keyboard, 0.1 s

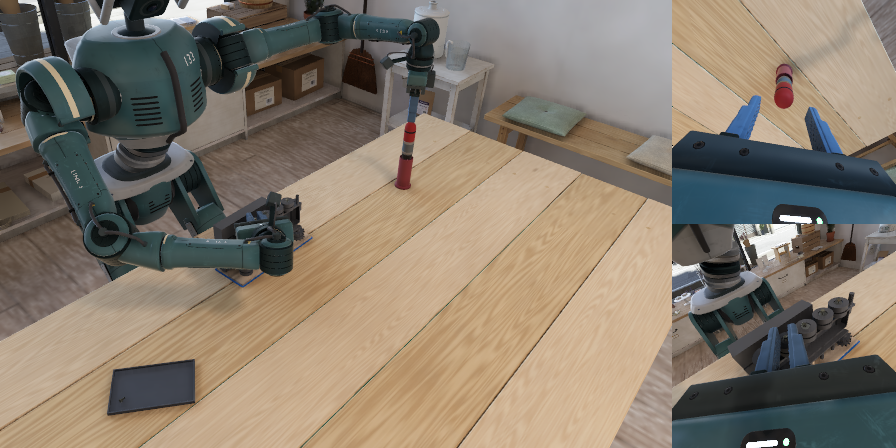R -145 706 962, -31 27 91, 95 0 32, 12. L 230 619 1344, -1 100 -1, 15 1 99, 60. Base. Camera 850, 3 60 80, 100 -4 0

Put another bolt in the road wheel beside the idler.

R> d2 r7 s6
